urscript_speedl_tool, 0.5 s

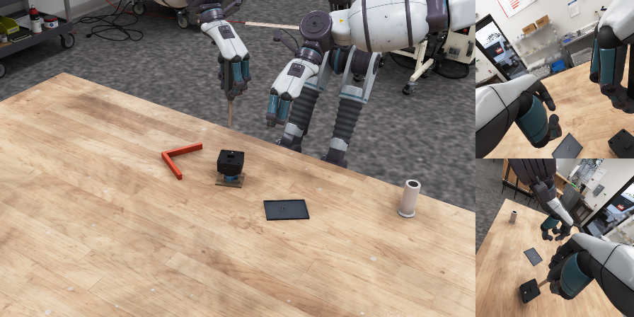R 1 645 1294, -1 100 -2, 50 -1 -86, 24, tips 14 34 152, 34 77 154, 9 81 155. L 111 689 1176, -19 98 -10, 33 16 93, 2, tips 24 -42 133, 27 -74 136, 9 -54 93. Base. Camera 1699, 1 56 83, 100 -3 0

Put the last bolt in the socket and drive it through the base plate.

speedl(in_tool([0.040, -0.051, -0.143, -0.69, -0.72, 0.46]), a=5) # right
rq_move(235) # right
set_thumb([0.000, 0.000, 0.000]) # right
set_index([0.000, 0.000, 0.000]) # right
set_middle([0.000, 0.000, 0.000]) # right
speedl(in_tool([-0.035, 0.024, 0.084, 0.01, -0.10, -0.74]), a=5) # left
rq_move(251) # left
set_thumb([0.000, 0.000, 0.000]) # left
set_index([0.000, 0.000, 0.000]) # left
set_middle([0.000, 0.000, 0.000]) # left
set_base([0.000, 0.000, 0.000])
